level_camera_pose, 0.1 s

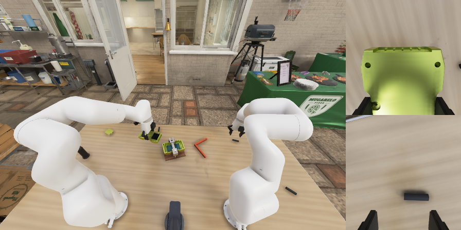R 509 729 602, 0 100 0, 96 0 -28, 66. L -175 665 548, -1 100 -1, 34 1 94, 77. Camera 816, 0 66 75, 100 0 0
R627682401500600500596500472066 L456666387499600499534501594077

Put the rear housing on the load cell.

L469665384500600499517501598065
